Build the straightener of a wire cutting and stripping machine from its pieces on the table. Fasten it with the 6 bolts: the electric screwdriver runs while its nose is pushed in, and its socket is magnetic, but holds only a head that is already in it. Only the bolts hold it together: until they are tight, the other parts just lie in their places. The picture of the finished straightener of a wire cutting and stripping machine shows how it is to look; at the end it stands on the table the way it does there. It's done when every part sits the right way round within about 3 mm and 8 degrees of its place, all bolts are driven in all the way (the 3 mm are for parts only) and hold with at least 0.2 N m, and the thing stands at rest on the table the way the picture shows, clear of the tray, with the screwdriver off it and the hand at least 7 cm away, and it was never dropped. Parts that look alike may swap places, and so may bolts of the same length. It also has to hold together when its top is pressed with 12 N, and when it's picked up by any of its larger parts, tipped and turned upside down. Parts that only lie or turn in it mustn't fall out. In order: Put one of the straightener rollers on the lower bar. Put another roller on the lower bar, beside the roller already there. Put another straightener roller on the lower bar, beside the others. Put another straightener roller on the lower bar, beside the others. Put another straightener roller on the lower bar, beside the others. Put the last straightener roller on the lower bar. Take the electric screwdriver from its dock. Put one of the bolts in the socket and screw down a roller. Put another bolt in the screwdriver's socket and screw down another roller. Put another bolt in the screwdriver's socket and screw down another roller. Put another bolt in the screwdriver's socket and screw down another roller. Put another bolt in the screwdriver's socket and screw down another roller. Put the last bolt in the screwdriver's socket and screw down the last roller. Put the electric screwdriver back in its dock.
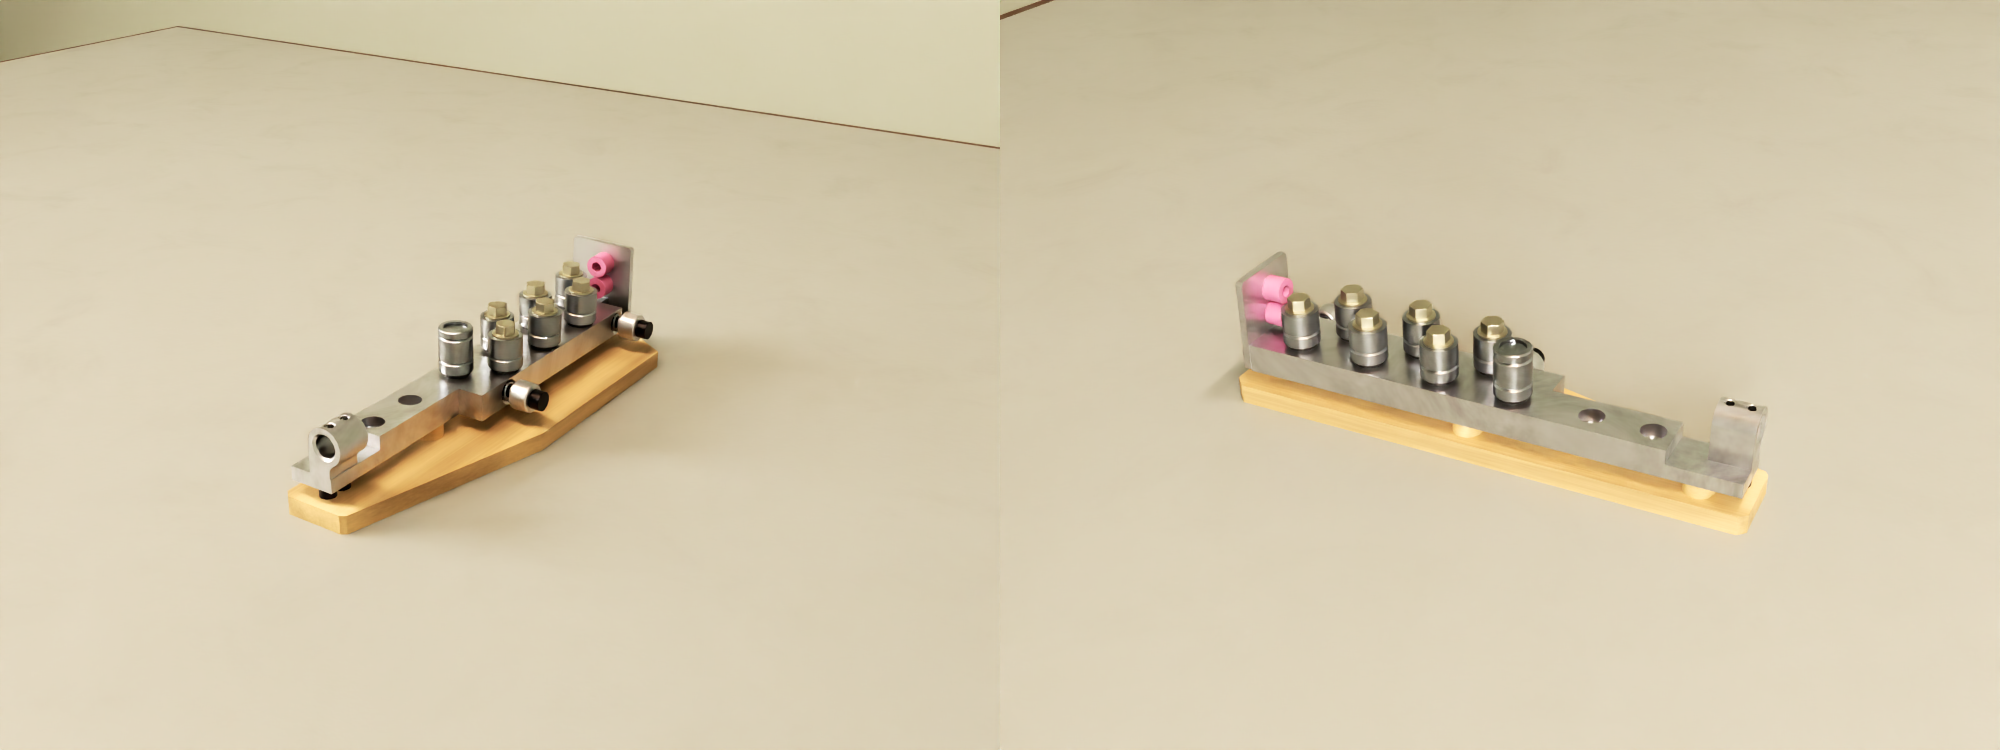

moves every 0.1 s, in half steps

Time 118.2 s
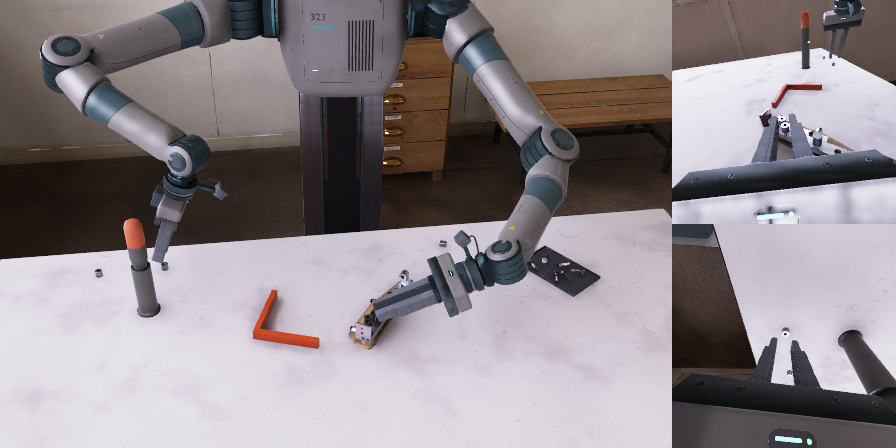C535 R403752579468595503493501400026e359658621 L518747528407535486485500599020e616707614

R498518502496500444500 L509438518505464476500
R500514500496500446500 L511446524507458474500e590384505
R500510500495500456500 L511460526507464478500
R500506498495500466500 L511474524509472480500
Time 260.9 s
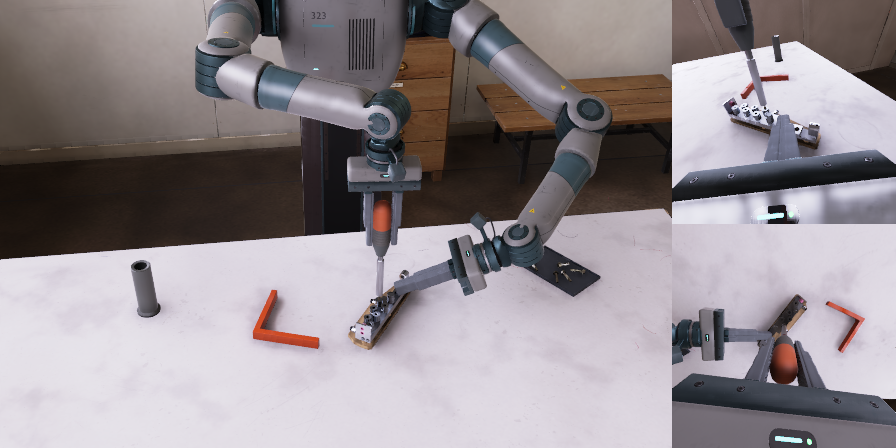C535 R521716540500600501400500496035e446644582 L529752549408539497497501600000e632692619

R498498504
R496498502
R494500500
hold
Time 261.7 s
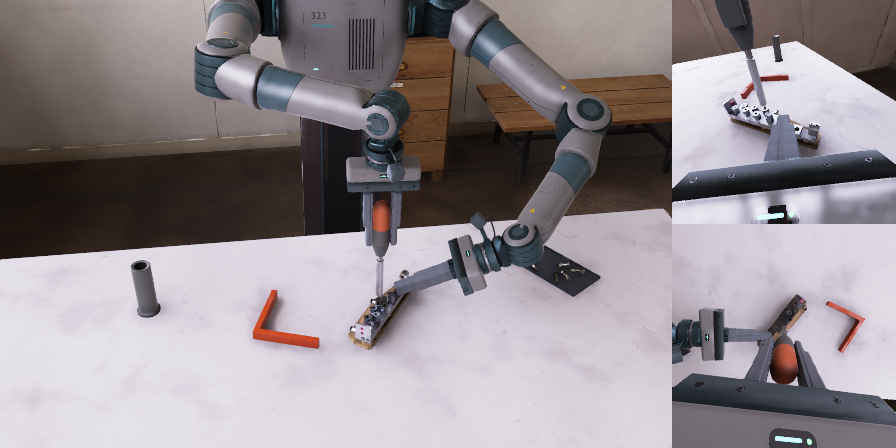C535 R521716540500600501400500495035e446644582 L529752549408539497497501600000e632692619

R504500502
R502498504
R500498508
R496498508
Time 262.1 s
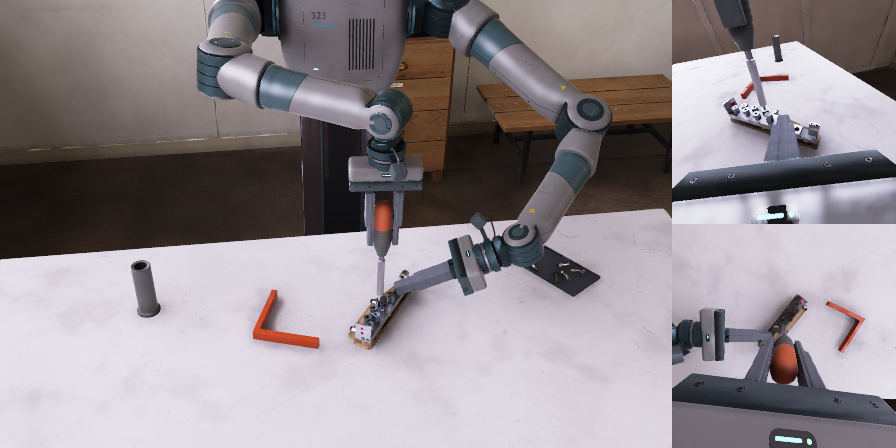C535 R521716540500600501400500495035e447644582 L529752549408539497497501600000e632692619

R492498506
R492500502
R492498498
R494500496
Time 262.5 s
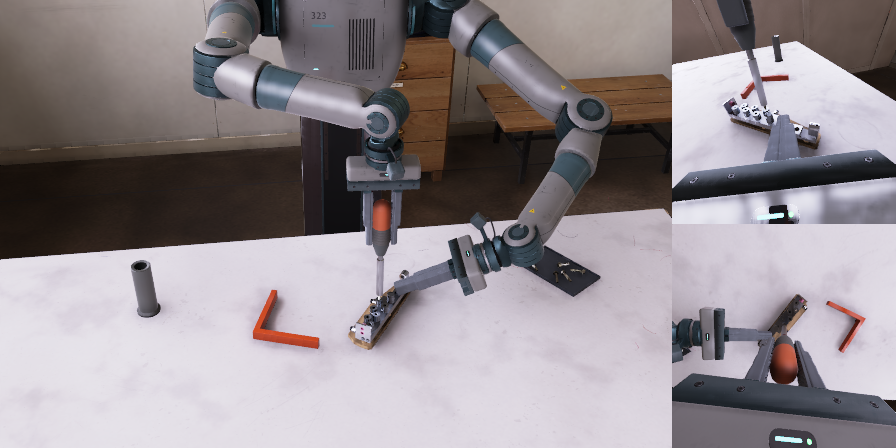C535 R521716541501600501400501495035e445644582 L529752549408539497497500600000e632692619

R496500494
R500500494
R504498496
R506498500
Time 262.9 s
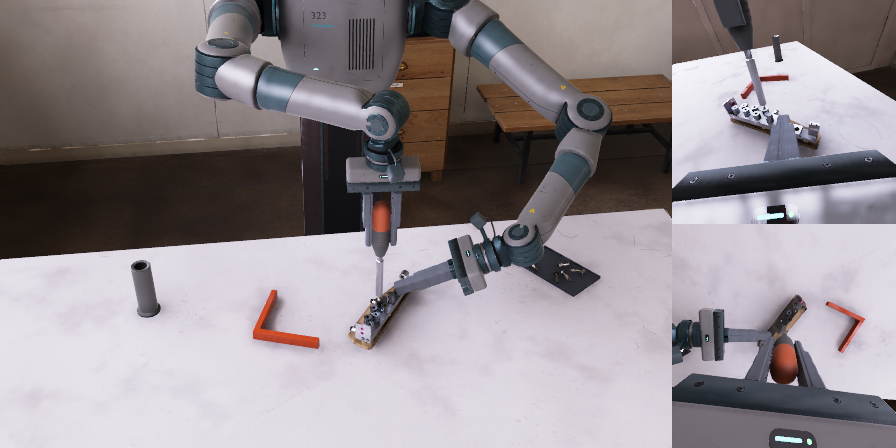C535 R520716540500600502400500496035e446644582 L529752549408539497497501600000e632692619

R506500504
R504498508
R500498512
R496498510
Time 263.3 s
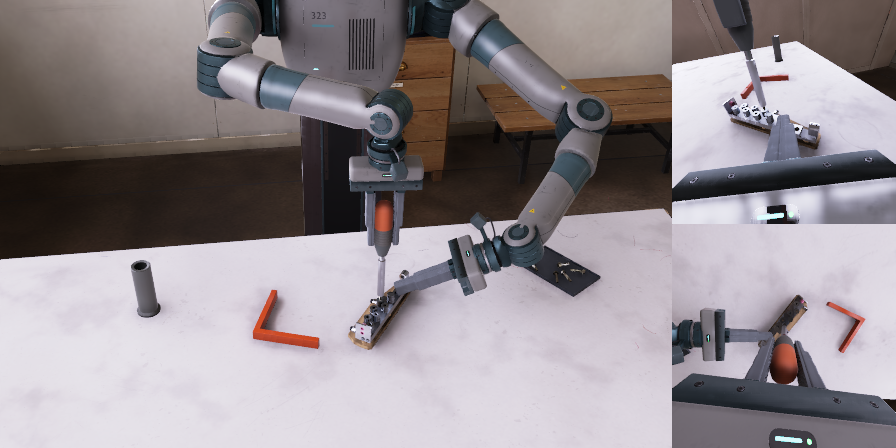C535 R521716540500600500400500495035e447644582 L529752549408539497497500600000e632692619

R490498508
R490498504
R494498498
R498498496
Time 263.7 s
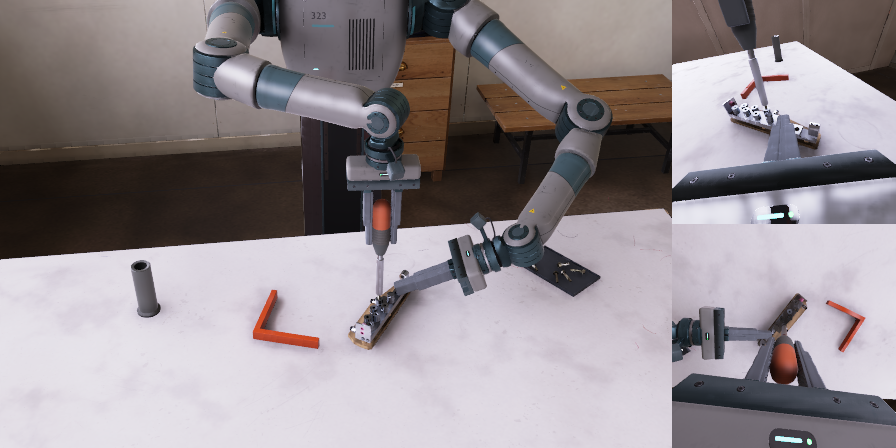C535 R520716541500600501400500495035e445644582 L529752549408539497497500600000e632692619

hold
R500500498
hold
hold
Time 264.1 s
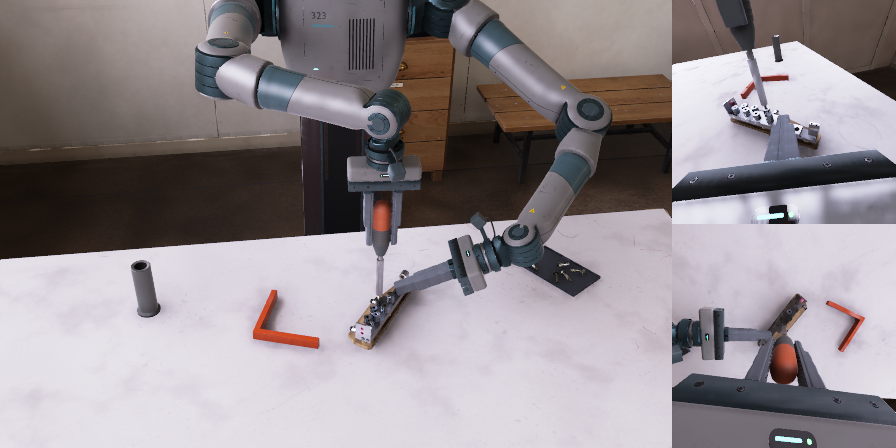C535 R521716541500600501400500495035e446644582 L529752549408539497497501600000e632692619

hold
Re502530498
hold
R498496500
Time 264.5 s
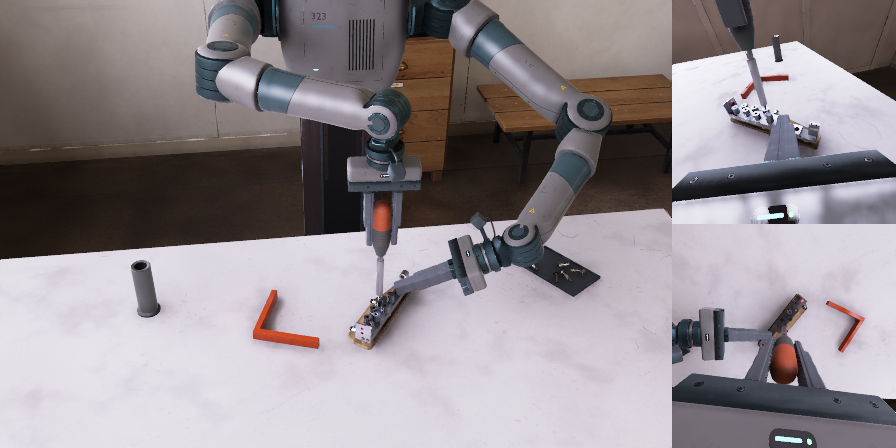C535 R521716540500600501400500495035e446646582 L529752549408539497497501600000e633693619

R498494500
hold
hold
hold
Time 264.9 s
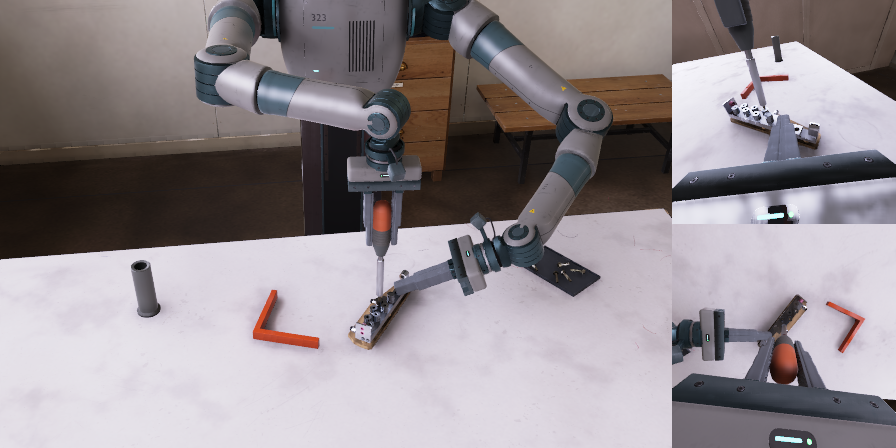C535 R521716540500600501400500496035e446647582 L529752549408539497497500600000e633693619

hold
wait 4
R498496502
hold
hold
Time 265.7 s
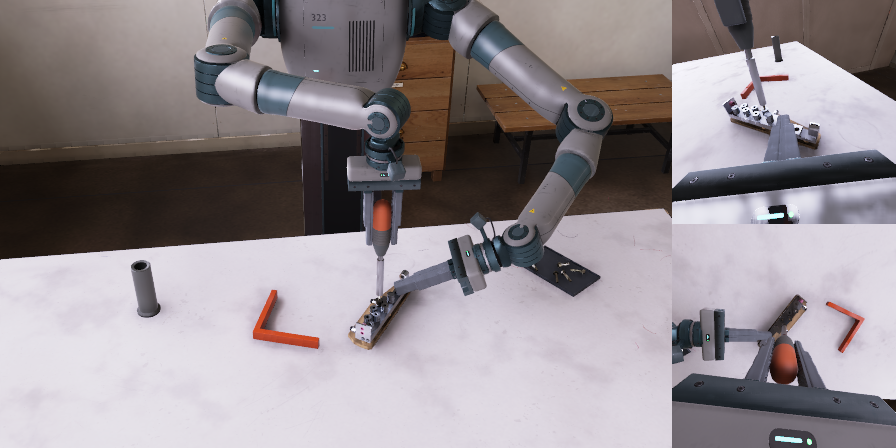C535 R521715540500600501400500496035e446647582 L529752549408539497497500600000e633693619

hold
hold
hold
hold
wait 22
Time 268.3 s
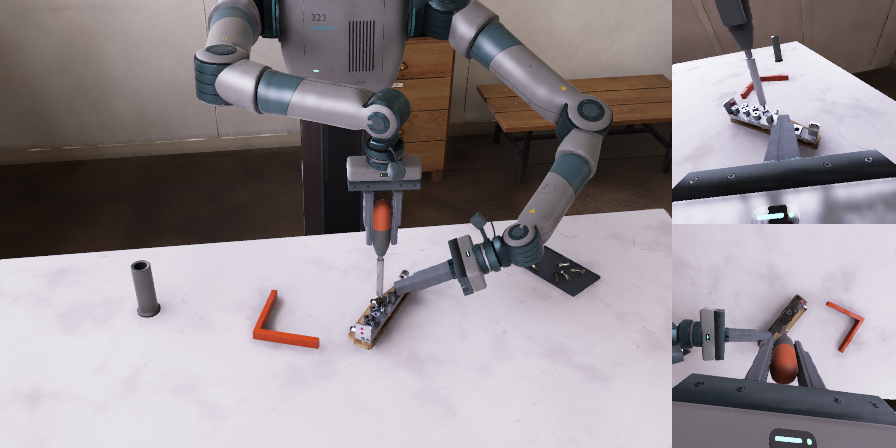C535 R521715540500600501400500495035e446647582 L529752549408539497497500600000e633693619

hold
hold
hold
hold
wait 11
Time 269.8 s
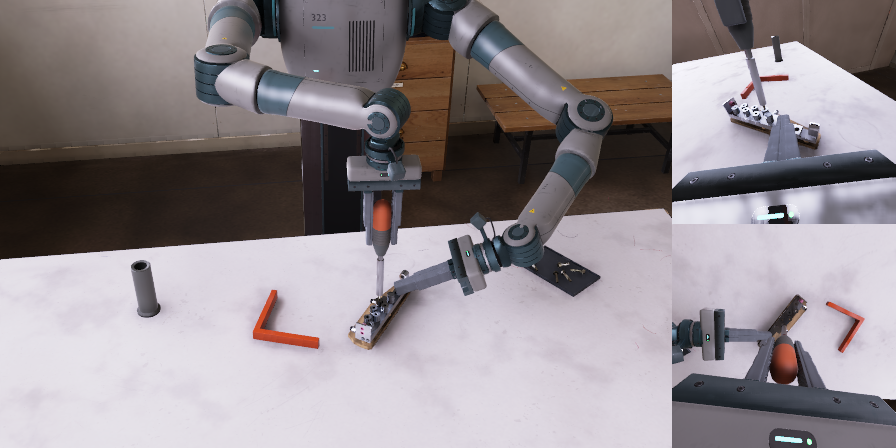C535 R521715540500600501400500495035e446647582 L529752549408539497497500600000e633693619

hold
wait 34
R498494502
R500494502
R502494502502500500500
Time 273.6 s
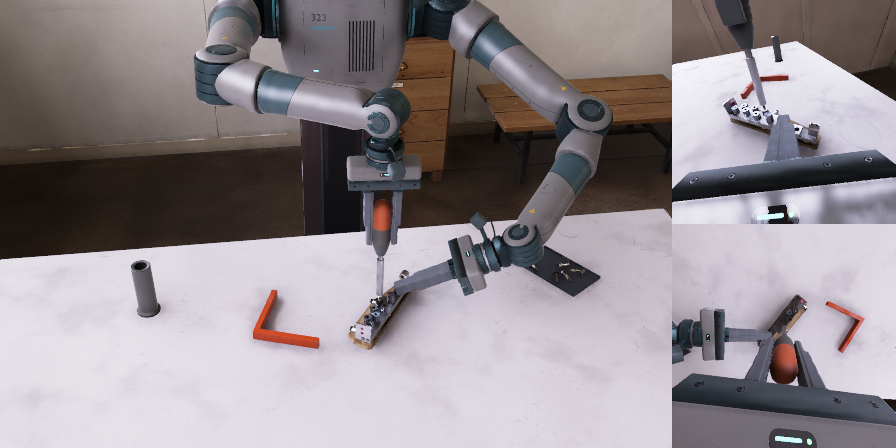C535 R521715540500600501400500496035e446647582 L529752549408539497497500600000e633693619

hold
R502496502504500500500
R502496502
hold
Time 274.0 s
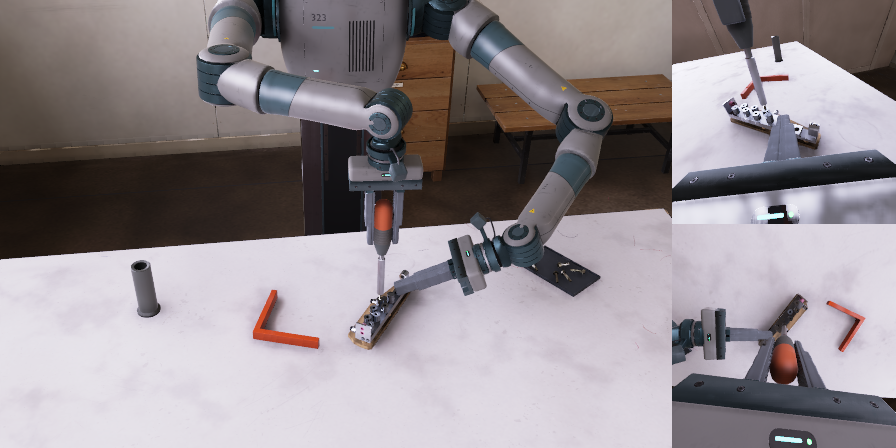C535 R521715540500600502400500496035e447647582 L529752549408539497497500600000e633693619

R500496502502500500500
hold
hold
hold
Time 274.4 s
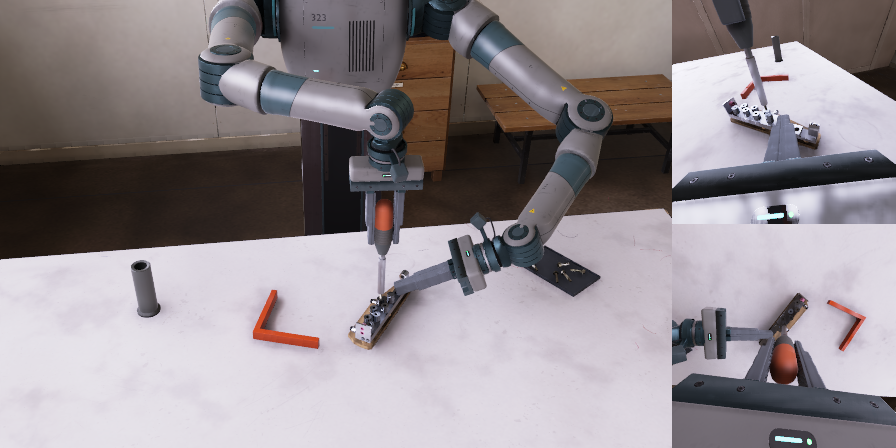C535 R521715540500600503400500496035e448647582 L529752549408539497497500600000e633693619

hold
hold
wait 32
R500498502
R500500502
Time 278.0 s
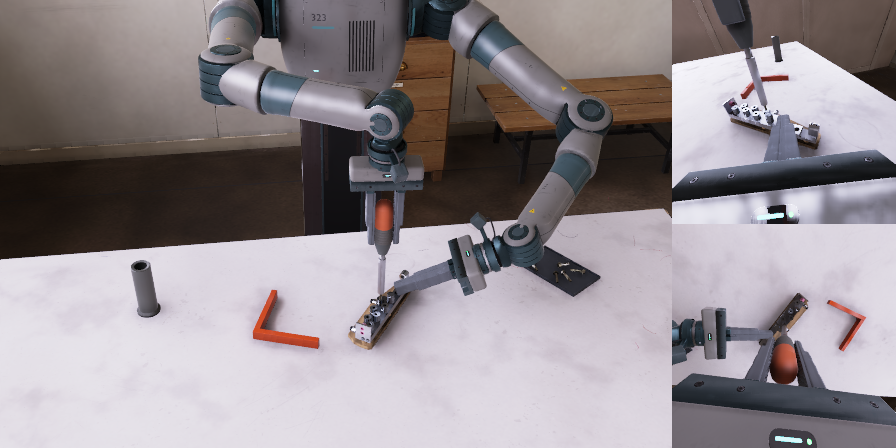C535 R522715540500600503400500496035e448647582 L529752549408539497497500600000e633693619

R498502502
R498504502
R498506502
R498506502
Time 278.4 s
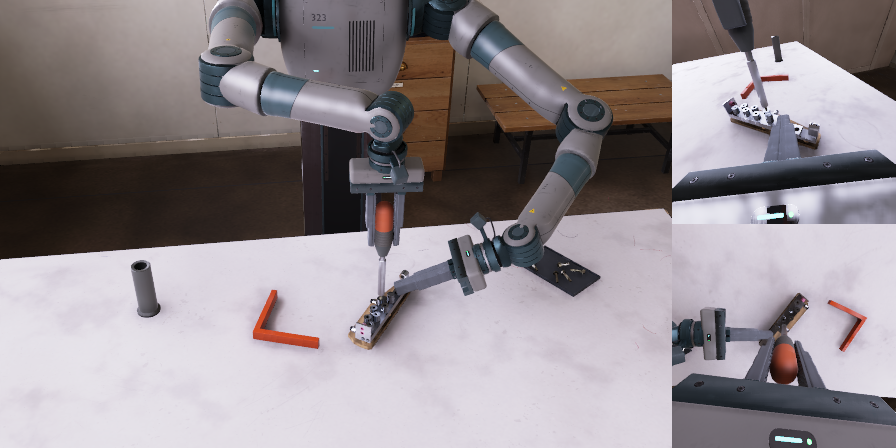C535 R522716540500600503400500496035e448648582 L529752549408539497497500600000e633693619

hold
R498502502
hold
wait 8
R496498502
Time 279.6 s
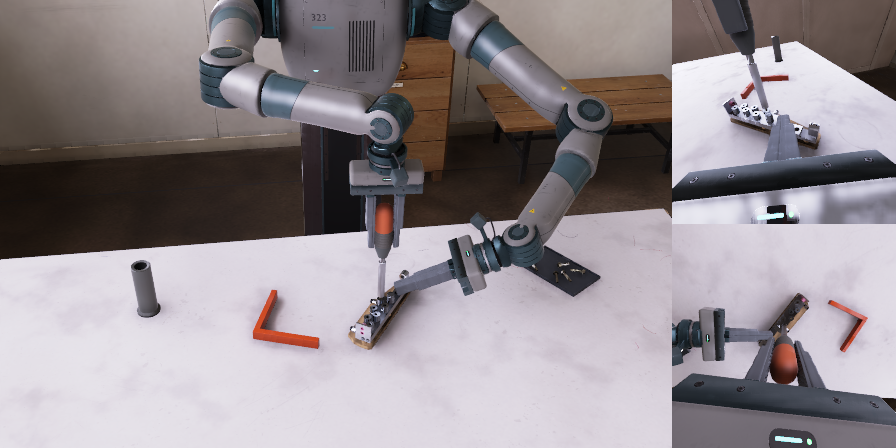C535 R522717540500600503400500496035e448648582 L529752549408539497497500600000e633693619

hold
hold
R496500500
R498500500
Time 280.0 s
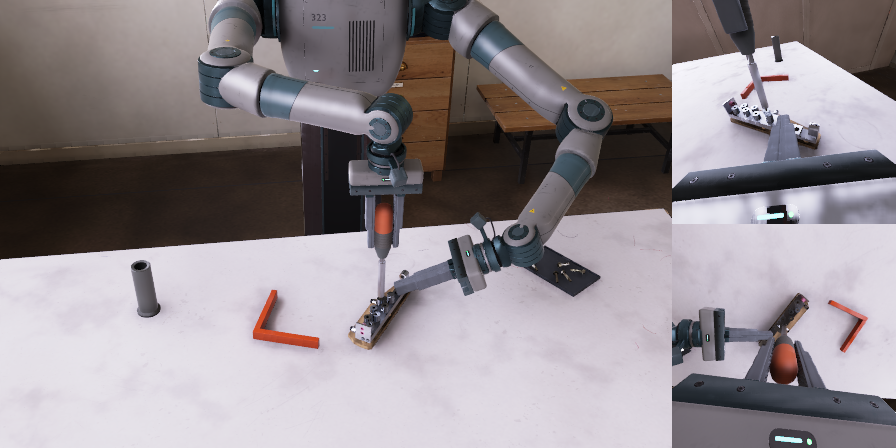C535 R521717540500600503400500495035e447649582 L529752549408539497497500600000e633693619

R500500500
R502500502
R502498504
hold
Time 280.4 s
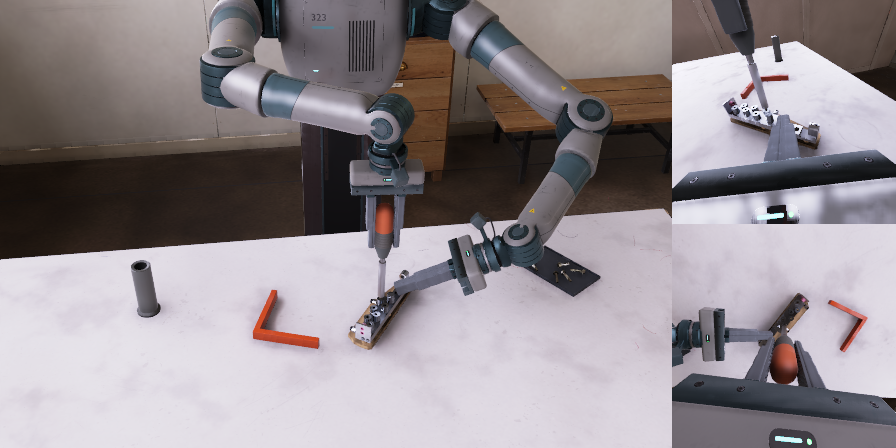C535 R522717540499600503400499496035e448649582 L529752549408539497497500600000e633693619

R500498506
R496500506
R494498506
R492498502
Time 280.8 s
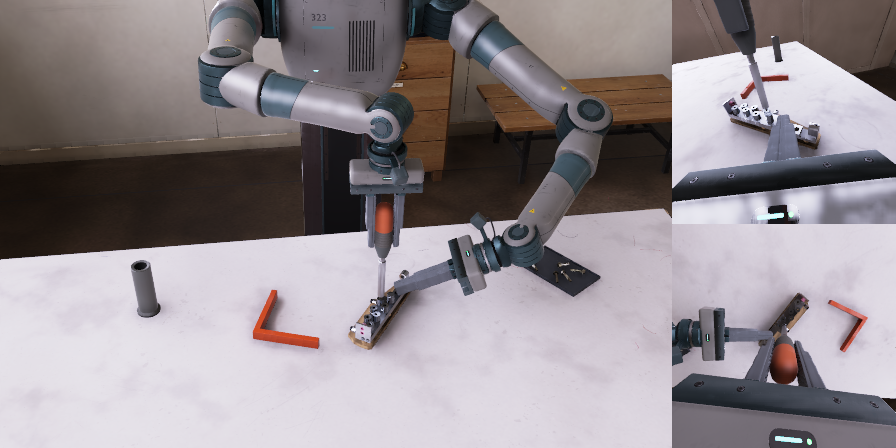C535 R521717541500600503400500495035e447648582 L529752549408539497497500600000e633693619

hold
R496500498
R498500496
R500498496
